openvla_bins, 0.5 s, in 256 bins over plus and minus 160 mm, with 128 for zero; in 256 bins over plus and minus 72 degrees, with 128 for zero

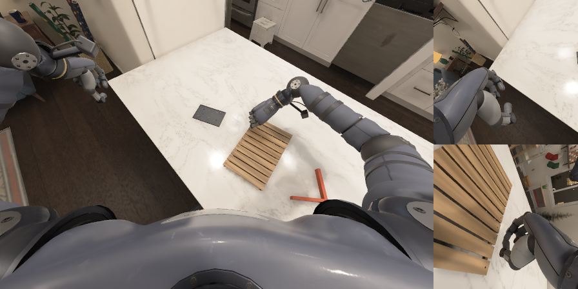R 170 -102 675, -30 15 94, -71 63 -33, 0, tips 18 41 106, 19 53 107, 7 45 63, -10 43 56, -22 42 51. L -341 -158 446, 0 46 89, 23 86 -45, 18, tips 17 -24 106, 17 -70 108, 6 -44 74, -10 -40 66, -22 -39 59. Base. Camera 595, 0 -47 -89

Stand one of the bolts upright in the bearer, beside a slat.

144 141 140 132 117 118 1 128 128 128 128 128 128 128 128 128 128 128 128 128 128 128 128 128 128 128 128 128 47 128 128 128 128 128 128 128 128 128 128 128 128 128 128 128 128 128 128
